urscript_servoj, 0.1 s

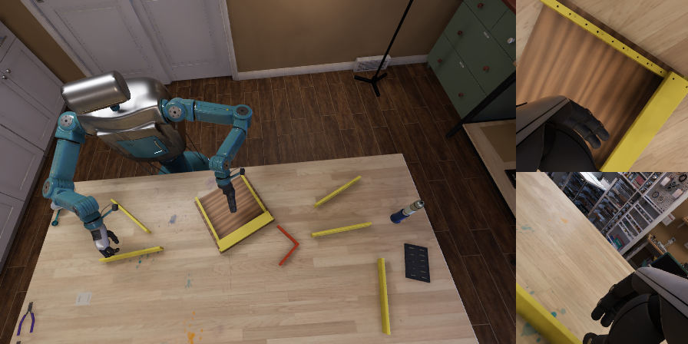R joints 82 20 -60 91 35 -87 51, 650 -82 137, 7 0 -100, 99 7 7, 19, tips 16 31 123, 21 64 125, 4 66 125. L joints 48 79 -32 114 66 -69 -138, 565 441 140, 93 10 -35, 34 13 93, 45, tips 15 -17 124, 21 -77 125, 4 -77 125. Torso joints 188. Base. Camera 917 564 1157, -46 1 -89, 13 99 -6
servoj([1.4385, 0.3532, -1.0400, 1.5873, 0.6108, -1.5168, 0.8948]) # right
rq_move(206) # right
set_thumb([0.016, 0.031, 0.123]) # right
set_index([0.021, 0.064, 0.125]) # right
set_middle([0.004, 0.066, 0.125]) # right
servoj([0.8436, 1.3760, -0.5524, 1.9971, 1.1473, -1.2009, -2.4135]) # left
rq_move(136) # left
set_thumb([0.015, -0.017, 0.124]) # left
set_index([0.021, -0.077, 0.125]) # left
set_middle([0.004, -0.077, 0.125]) # left
set_torso([0.188])
set_base([0.000, 0.000, 0.0000])

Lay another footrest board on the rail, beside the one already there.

servoj([1.4250, 0.3141, -1.0799, 1.5009, 0.5751, -1.4360, 0.9025]) # right
rq_move(180) # right
set_thumb([0.015, 0.025, 0.125]) # right
set_index([0.021, 0.068, 0.126]) # right
set_middle([0.004, 0.069, 0.125]) # right
servoj([0.8430, 1.3776, -0.5519, 1.9981, 1.1483, -1.1992, -2.4136]) # left
set_index([0.021, -0.076, 0.125]) # left
set_middle([0.004, -0.078, 0.125]) # left
set_base([0.000, 0.000, -0.0002])
